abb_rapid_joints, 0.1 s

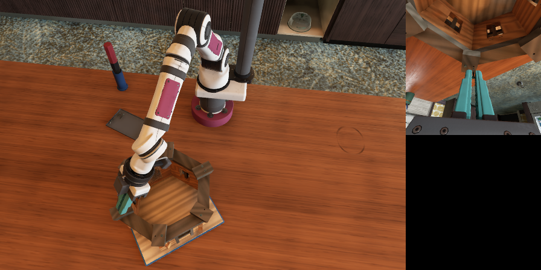R joints 13 31 87 -39 47 42, 505 -190 212, 31 -37 -87, 76 64 -1, 6. Camera 707 46 936, -53 -6 -85, -12 99 0
MoveAbsJ [12.9,31.0,87.5,-39.2,47.5,41.6], vmax, fine, tool0;
g_MoveTo 6.0;

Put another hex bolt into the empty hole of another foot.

MoveAbsJ [13.0,31.3,87.4,-39.2,47.3,41.7], vmax, fine, tool0;
g_MoveTo 0.0;
